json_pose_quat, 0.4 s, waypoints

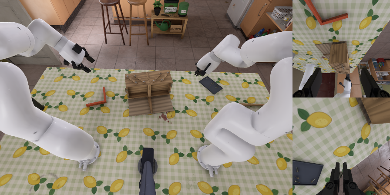R 561 -316 140, 10 31 -94, 47 82 32, 6. L 479 353 256, 0 -57 -82, 100 0 0, 75. Camera -89 3 796, 55 2 -83, 4 -100 0
{"right": {"position": [0.561, -0.316, 0.140], "rotation": [0.010, 0.246, 0.955, 0.167], "gripper": 0.006}, "left": {"position": [0.479, 0.353, 0.256], "rotation": [0.213, 0.675, 0.674, -0.212], "gripper": 0.075}}

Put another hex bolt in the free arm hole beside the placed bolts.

{"right": {"position": [0.537, -0.240, 0.197], "rotation": [-0.035, 0.393, 0.870, 0.297], "gripper": 0.000}, "left": {"position": [0.479, 0.352, 0.256], "rotation": [0.212, 0.675, 0.674, -0.211]}}
